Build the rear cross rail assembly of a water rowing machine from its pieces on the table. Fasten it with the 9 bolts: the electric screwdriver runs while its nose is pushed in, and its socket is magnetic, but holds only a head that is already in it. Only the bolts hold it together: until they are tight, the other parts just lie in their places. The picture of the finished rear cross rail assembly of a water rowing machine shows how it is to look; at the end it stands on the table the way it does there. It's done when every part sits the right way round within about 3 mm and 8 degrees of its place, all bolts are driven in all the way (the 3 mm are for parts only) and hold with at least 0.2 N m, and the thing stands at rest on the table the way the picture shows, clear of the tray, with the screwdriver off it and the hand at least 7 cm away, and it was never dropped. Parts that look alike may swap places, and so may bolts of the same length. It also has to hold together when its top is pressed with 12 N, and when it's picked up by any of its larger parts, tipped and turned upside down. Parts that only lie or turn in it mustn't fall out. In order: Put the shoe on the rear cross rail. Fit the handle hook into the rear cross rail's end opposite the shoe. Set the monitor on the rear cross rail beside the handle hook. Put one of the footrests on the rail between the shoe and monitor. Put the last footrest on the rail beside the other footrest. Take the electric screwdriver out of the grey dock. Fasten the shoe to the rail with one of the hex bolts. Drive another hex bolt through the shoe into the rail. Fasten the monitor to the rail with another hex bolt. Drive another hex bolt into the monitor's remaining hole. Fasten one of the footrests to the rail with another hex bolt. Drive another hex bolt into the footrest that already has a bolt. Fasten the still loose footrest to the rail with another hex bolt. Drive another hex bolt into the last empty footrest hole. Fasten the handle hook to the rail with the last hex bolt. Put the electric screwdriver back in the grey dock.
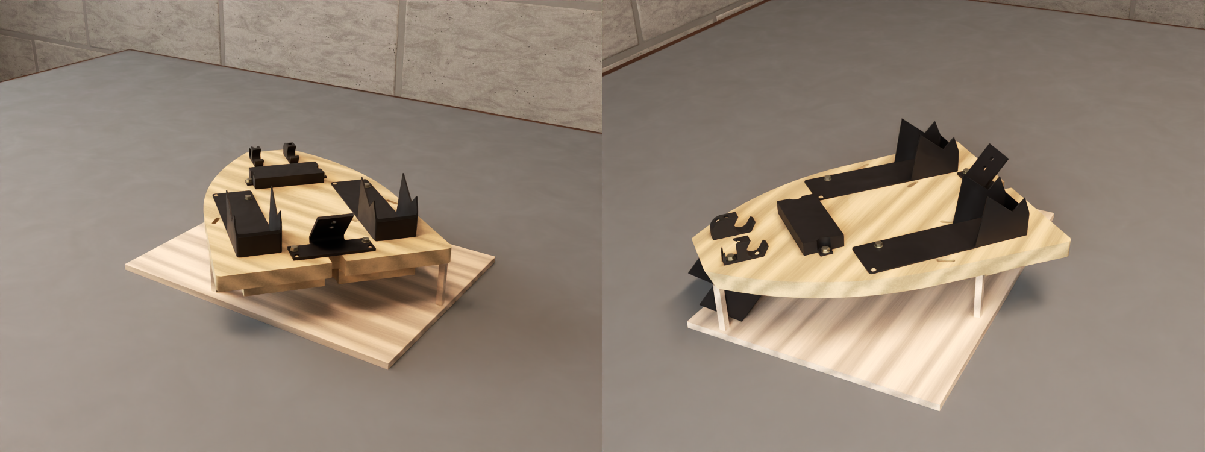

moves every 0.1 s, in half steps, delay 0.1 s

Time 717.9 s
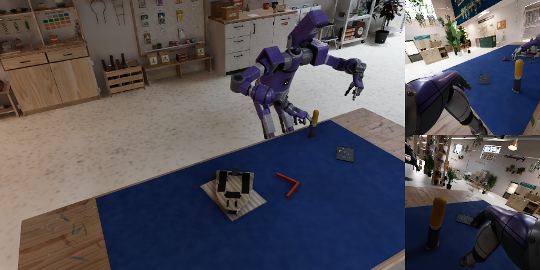C533 R645740632536593509577476441075t515502625i524592625m507592626r490540566e546689678 L737728692457589485492513599064t515506625i515399625m506456574r490460566e760709795

R517506499523532457500t500492500i500508500m500508500 L419546440516498528500
R514508502525530456500t500497500i500504500m500504500 L416546437517500525500
R509506505525524456500t500493499i500508500m500508500e499504504 L421548440514498521500
R506506513526522452500t500497500i500503500m500504500 L420552442513498519500
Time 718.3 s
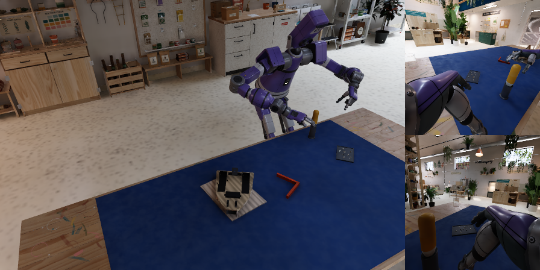C533 R650741631564576512553468421090t515494625i524599626m507599626r490540566e545691680 L720738680440580495490498599064t515506625i515399625m506456574r490460566e758720778

R501504517526518452500t500494498i500505499m500506499 L424550443510498516500
R496510526529514451500m500504500 L423546441508498513500
R493510529529508451500t500497499i500502499 L431542446505498510500
R488512536531504451500e507516498 L441536455504500508500
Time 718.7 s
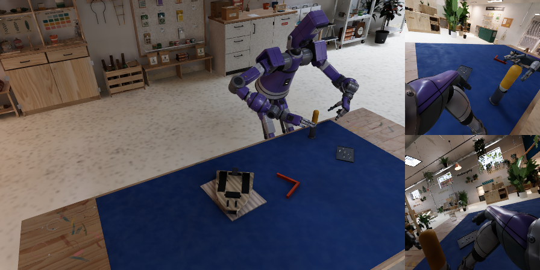C533 R651741635587547514530471409096t515489623i524603625m507605625r490540566e545693681 L703748668430572501489488599064t515506625i515399625m506456574r490460566e749732762

R484512541531500451500i500503499 L456528469503500505500
R482508542530498453500 L471518480
R482510542528494459500 L484510491
R482506534524494466500 L495502496500498500500
